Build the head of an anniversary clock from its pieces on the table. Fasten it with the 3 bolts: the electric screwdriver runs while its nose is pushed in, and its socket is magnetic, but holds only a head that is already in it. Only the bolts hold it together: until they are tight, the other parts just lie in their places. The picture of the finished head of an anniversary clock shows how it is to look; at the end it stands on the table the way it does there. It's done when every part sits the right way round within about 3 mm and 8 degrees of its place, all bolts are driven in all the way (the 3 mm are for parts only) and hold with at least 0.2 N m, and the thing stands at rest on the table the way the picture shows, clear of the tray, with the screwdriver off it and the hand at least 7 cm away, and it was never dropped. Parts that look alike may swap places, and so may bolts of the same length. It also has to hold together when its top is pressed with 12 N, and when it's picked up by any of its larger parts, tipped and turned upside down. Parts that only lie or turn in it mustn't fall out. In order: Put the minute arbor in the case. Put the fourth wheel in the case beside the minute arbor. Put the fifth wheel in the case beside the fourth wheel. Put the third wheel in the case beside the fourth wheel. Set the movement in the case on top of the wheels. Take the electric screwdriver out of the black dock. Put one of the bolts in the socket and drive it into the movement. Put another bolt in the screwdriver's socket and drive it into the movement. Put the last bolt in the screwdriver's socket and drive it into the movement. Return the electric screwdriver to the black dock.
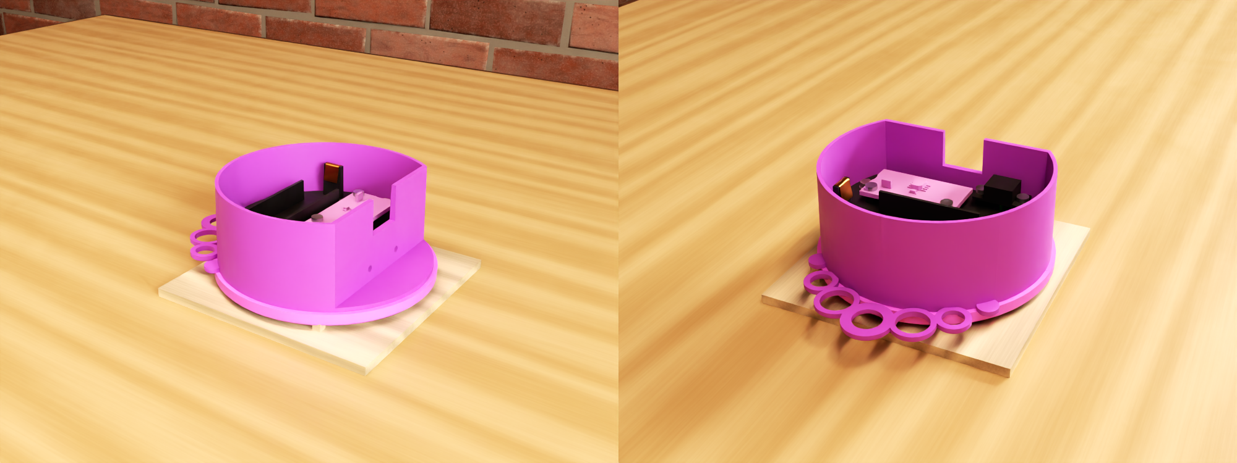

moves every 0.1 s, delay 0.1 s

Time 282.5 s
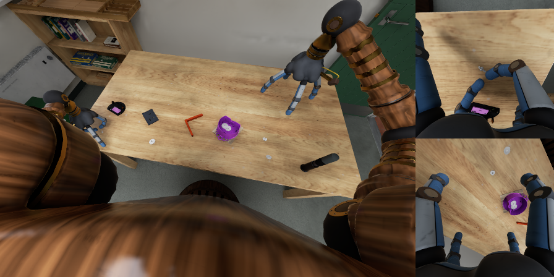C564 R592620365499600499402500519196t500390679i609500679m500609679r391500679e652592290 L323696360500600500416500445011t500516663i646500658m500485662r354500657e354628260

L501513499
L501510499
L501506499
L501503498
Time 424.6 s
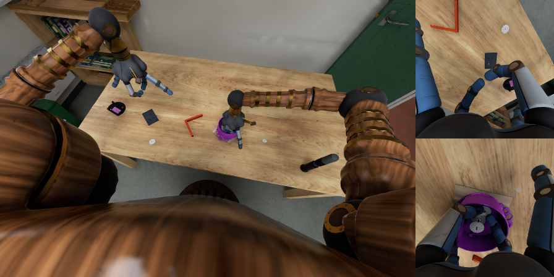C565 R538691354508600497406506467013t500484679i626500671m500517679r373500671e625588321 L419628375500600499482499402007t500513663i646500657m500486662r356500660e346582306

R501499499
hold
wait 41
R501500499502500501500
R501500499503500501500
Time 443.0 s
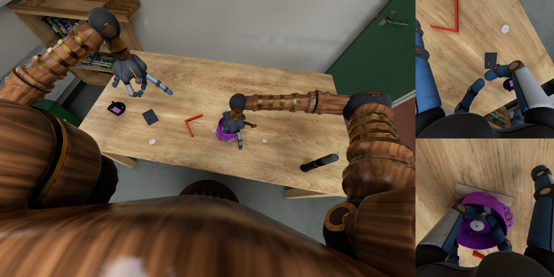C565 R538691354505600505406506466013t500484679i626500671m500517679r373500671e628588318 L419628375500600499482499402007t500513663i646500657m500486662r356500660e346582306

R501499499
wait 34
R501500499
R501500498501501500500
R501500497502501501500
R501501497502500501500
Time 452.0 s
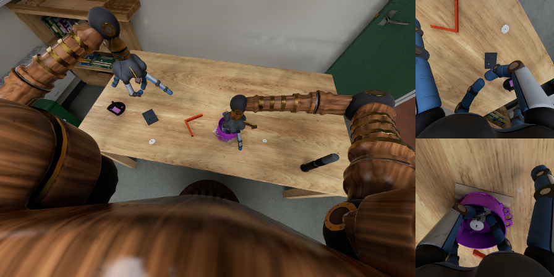C565 R538690353504600507406506467013t500484679i626500671m499517679r373500671e629588317 L419628375500600499482499402007t500513663i646500657m500486662r356500660e346582306

hold
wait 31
R501500499
R501500500499500500500
R501501500
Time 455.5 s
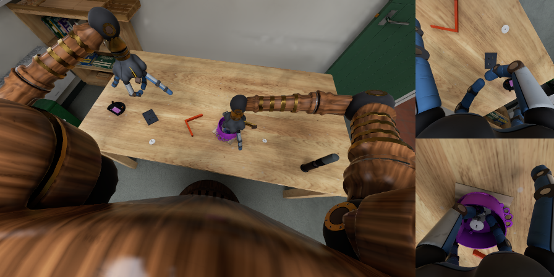C564 R538690353504600506406506467013t500484679i626500671m500517679r373500671e629588317 L419628376500600499482499402007t500513663i646500657m500486662r356500660e346582306

R501501500
R501501500
R501501499
R501501499499500500500
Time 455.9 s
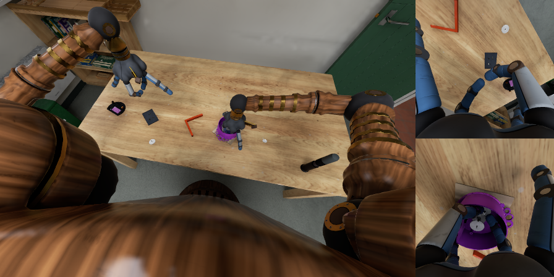C565 R538691354504600506406506467013t500484679i626500671m500517679r373500671e628588318 L419628376500600499482499402007t500513663i646500657m500486662r356500660e346582306

R501501499
R501502499500500500500
hold
hold
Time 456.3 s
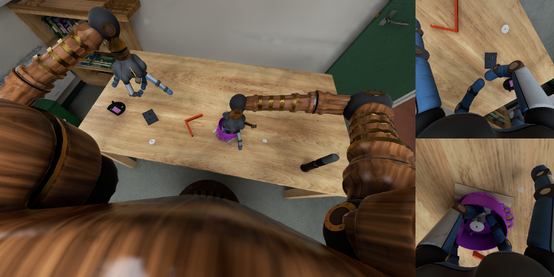C564 R538691354505600505406506467013t500484679i626500671m500517679r373500671e628588318 L419628376500600499482499402007t500513663i646500657m500486662r356500660e346582306

hold
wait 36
R502500498
R502499498
R501498498
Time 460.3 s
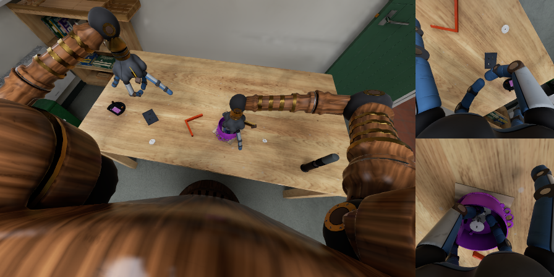C565 R538691354505600505406506467013t500484679i626500671m500517679r373500671e628588318 L419628376500600499482499402007t500513663i646500657m500486662r356500660e346582306

R501497499
R501497499
R501497499
hold
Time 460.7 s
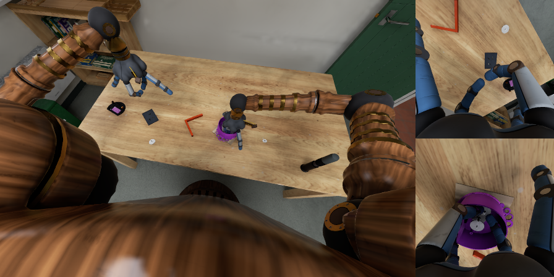C565 R538690353505600505406506467013t500484679i626500671m500517679r373500671e628588318 L419628375500600499482499402007t500513663i646500657m500486662r356500660e346582306

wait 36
R500500499
hold
R501501499
R501502499501500500500
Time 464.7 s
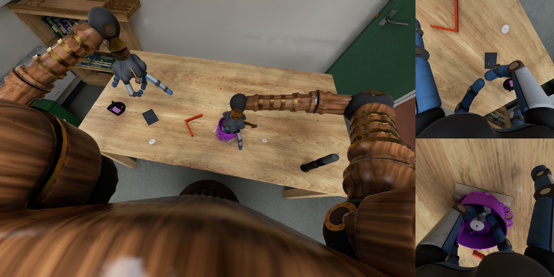C565 R538690353505600505406506467013t500484679i626500671m500517679r373500671e628588318 L419628375500600499482499402007t500513663i646500657m500486662r356500660e346582306

hold
R501501499
R501501499
hold
R501501498500500500500
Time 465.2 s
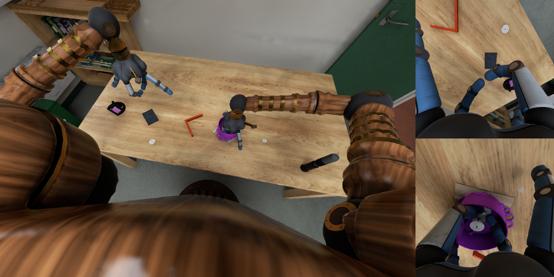C564 R538691354505600505406506467013t500484679i626500671m500517679r373500671e628588318 L419628376500600499482499402007t500513663i646500657m500486662r356500660e346582306

hold
hold
R501501499
hold
hold
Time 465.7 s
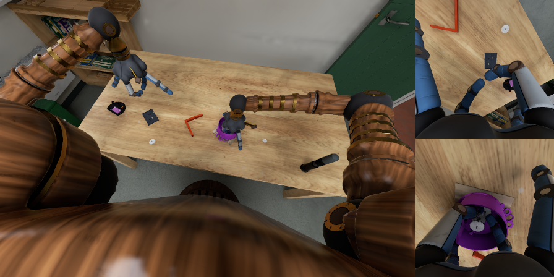C564 R538691354505600505406506467013t500484679i626500671m500517679r373500671e628588318 L419628376500600499482499402007t500513663i646500657m500486662r356500660e346582306

hold
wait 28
Rt500503498i504500498m500495497r497500498
Rt500500499i510500494m500498499r489500492
Rt500498500i514500490m501500500r483500487
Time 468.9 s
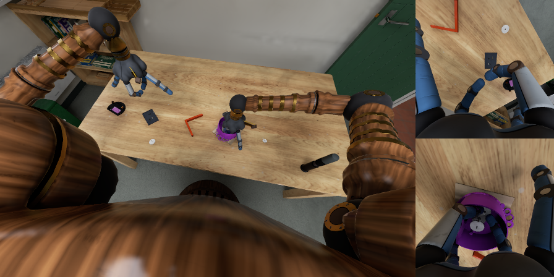C564 R538691354505600505406506467013t500484679i629500670m499517679r372500670e628588318 L419628376500600499482499402007t500513663i646500657m500486662r356500660e346582306

Ri514500490m501501500r484500488
Ri510500492
Rt500498501r496500497
Rt500497501i501500499
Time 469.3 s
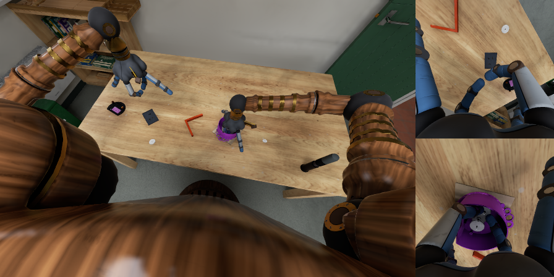C565 R538691354505600505406507467014t500484678i645500659m499517679r354500658e628588318 L419628376500600499482499402007t500513663i646500657m500486662r356500660e346582306

hold
Rt500497501i505500496
R502501498t500497501
Ri502500498m502502500
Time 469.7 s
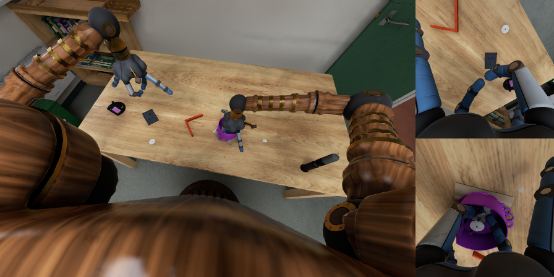C565 R538691354505600505406507467014t500484678i645500659m499517679r354500657e628588318 L419628376500600499482499402007t500513663i646500657m500486662r356500660e346582306

Rt500496501
hold
Rt500496502m502503501
hold
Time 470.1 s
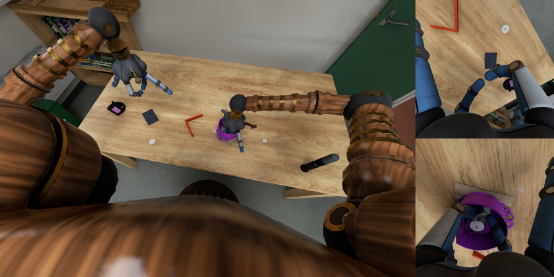C565 R538691354505600505406507467014t500483678i646500657m499516678r354500657e628588318 L419628375500600499482499402007t500513663i646500657m500486662r356500660e346582306

hold
R502500498
R501499498m502504502
R501497498
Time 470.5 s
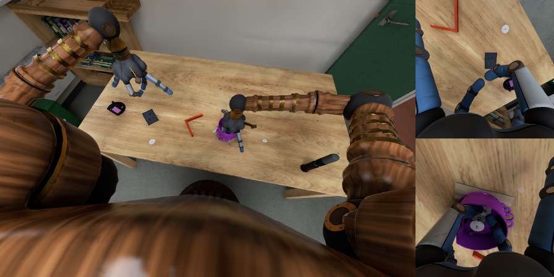C565 R538691354505600505406507467015t500482679i646500657m500517678r354500657e628588318 L419628375500600499482499402007t500513663i646500657m500486662r356500660e346582306

R501494498t500497501
R500491498
R500487498t500501500m500500499
R500483498t500502499m499498499
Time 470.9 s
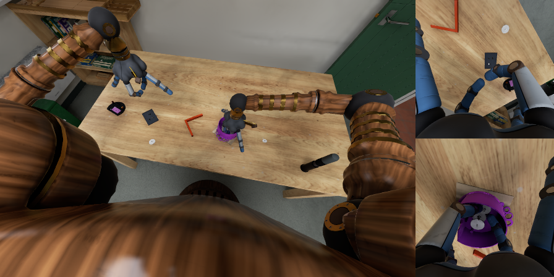C565 R537688353505600505406506467021t500479680i646500657m501520680r354500657e629586318 L419628375500600499482499402007t500513663i646500657m500486662r356500660e346582306

R499479498499500501500t500503499
R499476498498500502500e503486502
R500476498497500502500
R500478498497500502500
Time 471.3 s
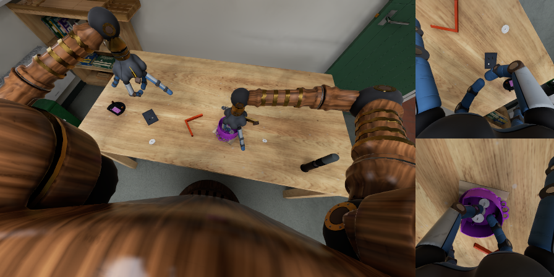C565 R537679353503600504406504467016t500482679i646500657m501518679r354500657e630581318 L419628375500600499482499402007t500513663i646500657m500486662r356500660e346582306

R501481499497500503500
R501486499
R500492498498500501500
hold
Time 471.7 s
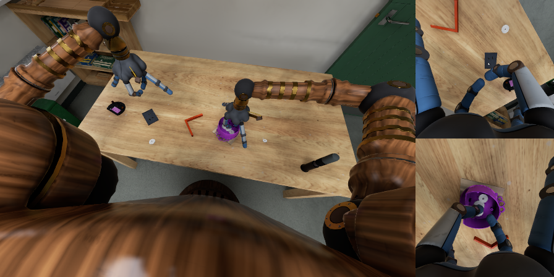C564 R537672352500600500406500466016t500483679i646500657m500518679r354500657e632578317 L419627376500600499482499402007t500513663i646500657m500486662r356500660e346582306

R500499499
hold
hold
hold
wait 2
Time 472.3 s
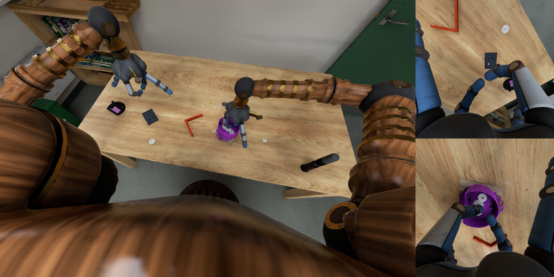C565 R537671352500600499406500466016t500483679i646500657m501518679r354500657e632578317 L419628375500600499482499402007t500513663i646500657m500486662r356500660e346582306

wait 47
Rt500498501m500501501
Rt500482506m500518506
Rt500458509m499549509
Rt500431503m499575502
Rt500433495m500571494
Rt500456492m500547490
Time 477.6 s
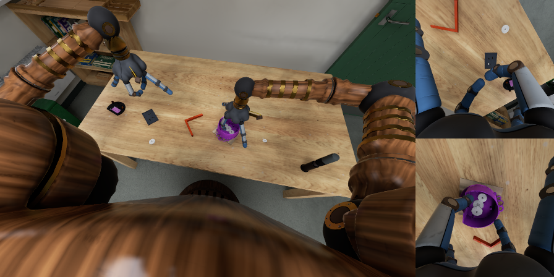C565 R537671352500600499406500466106t500438688i646500657m500563688r354500657e632578317 L419628375500600499482499402007t500513663i646500657m500486662r356500660e346582306

Rt500477493m500522493
Rt500489496
Rt500494498
hold
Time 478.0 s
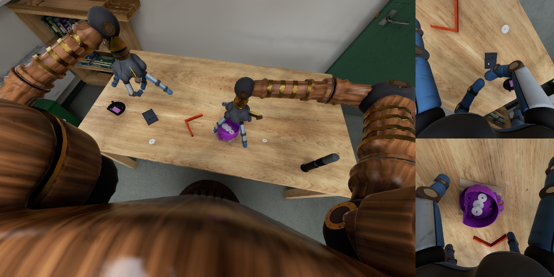C565 R537671352500600499406500466196t500390679i646500657m500609679r354500657e632578317 L419628375500600499482499402007t500513663i646500657m500486662r356500660e346582306

Rt500501500
hold
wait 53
R502499499t500504500m500497500
R505500498t500510500m500491500
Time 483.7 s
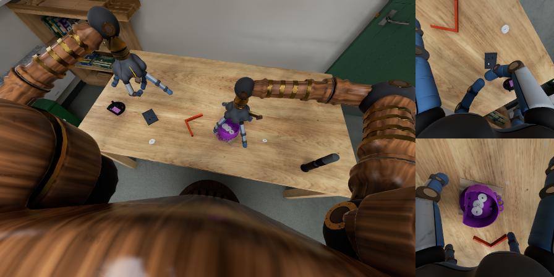C565 R537671352500600499406500466196t500391679i646500657m500609679r354500657e632578317 L419628375500600499482499402007t500513663i646500657m500486662r356500660e346582306

R510500497500499500500t500513500m500488500
R519498494500498500500t500510500m500488500
R528497493500497500500t500507500m500488500e520492483
R536497491500496500500t500505500m500488500
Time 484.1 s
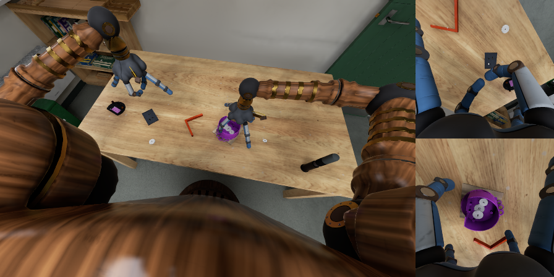C565 R544671350500600499407500464168t500405679i646500657m500593679r354500657e638577312 L419628375500600499482499402007t500513663i646500657m500486662r356500660e346582306

R542497489500496500500t500505500m500488500
R545497488500495500500t500506500m500488500e531489468
R546496489500495500500t500508500m500488500
R547496490500495500500t500508500m500488500
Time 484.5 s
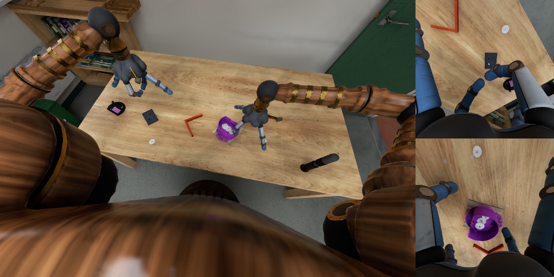C564 R563669346500600500410500457145t500413679i646500657m500578679r354500657e651571298 L419627376500600499482499402007t500513663i646500657m500486662r356500660e345582306

R547496490500495500500t500508500m500488500e525485464
R546497489500496500500t500508500m500488500
R545497489500496500500t500509500m500488500
R539497490500496500500t500509500m500488500
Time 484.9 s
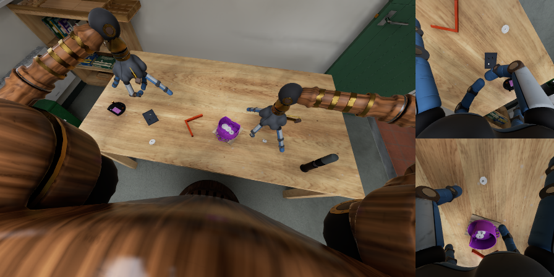C564 R583669342499600500413499451120t500424679i646500657m500564679r354500657e662567281 L419629376500600499482499402007t500513663i646500657m500486662r356500660e345583306

R531497492500497499500t500509500m500488500
R521498495499498499500t500511500m500488500
R512499497t500512500m500488497
R506499498500500500500t500512500m500488492e501496498
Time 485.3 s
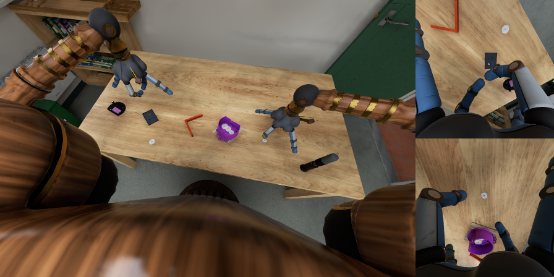C564 R593668340500600499415499447091t500438679i646500657m500549678r354500657e665564273 L419628376500600499482499402007t500513663i646500657m500486662r356500660e345582306

Rt500512500m500489490
Rt500512500m500489487
Rt500512495m500488491
Rt500512490m500489495
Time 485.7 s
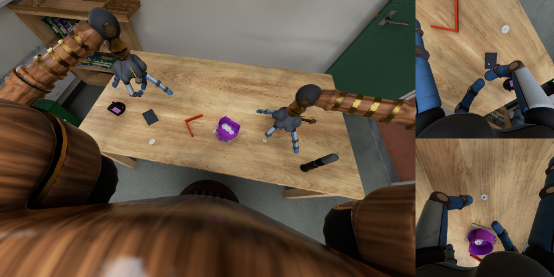C564 R593668340499600500415499447060t500454678i646500657m500533664r354500657e666563273 L419628376500600499482499402007t500513663i646500657m500486662r356500660e345582306

Rt500511488m500491499
Rt500512490
Rt500510494
Rt500507497
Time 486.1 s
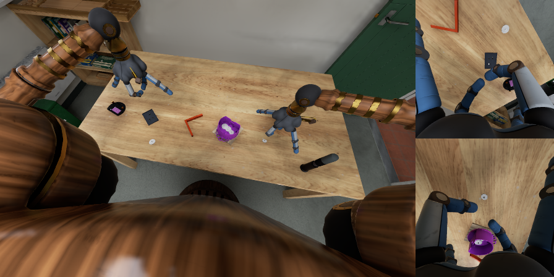C564 R593668340500600500415499447038t500468665i646500657m500525663r354500657e666563273 L419628376500600499482499402007t500513663i646500657m500486662r356500660e345582306

Rt500505499
Rt500502500
Rt500496500i497500502m500494496r503500502
Rt500502500i500501500m500500499r500500501
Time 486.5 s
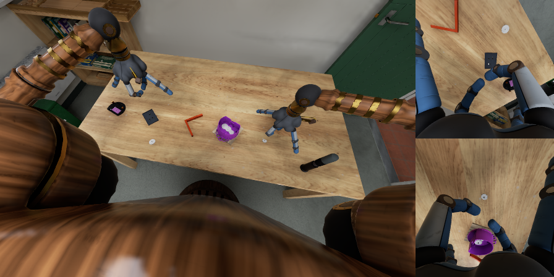C564 R593668340500600500415499447031t500472663i645500658m500523662r355500658e666563273 L419628376500600499482499402007t500513663i646500657m500486662r356500660e345582306

Ri501500499m500501501
Rm500503502
hold
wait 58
R500504499500502500500
